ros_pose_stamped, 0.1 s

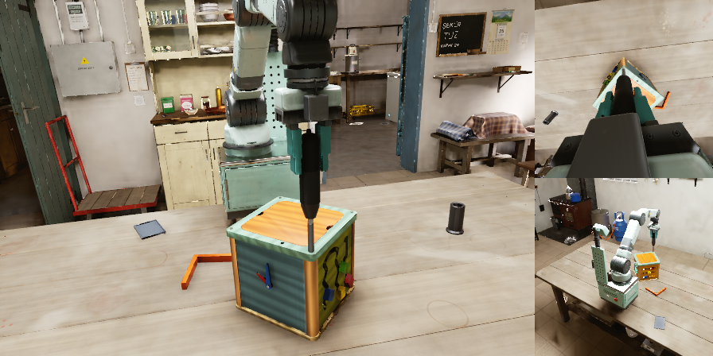R 577 12 360, 0 0 -100, 8 -100 0, 35. Camera 1130 -139 536, -94 14 -33, 16 98 -6
pose: {position: {x: 0.5765, y: 0.0119, z: 0.3598}, orientation: {x: 0.999, y: 0.038, z: 0.000, w: 0.001}}
gripper: {position: 0.0350}

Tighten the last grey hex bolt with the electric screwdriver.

pose: {position: {x: 0.5765, y: 0.0118, z: 0.3560}, orientation: {x: 0.999, y: 0.037, z: -0.001, w: 0.001}}
gripper: {position: 0.0250}
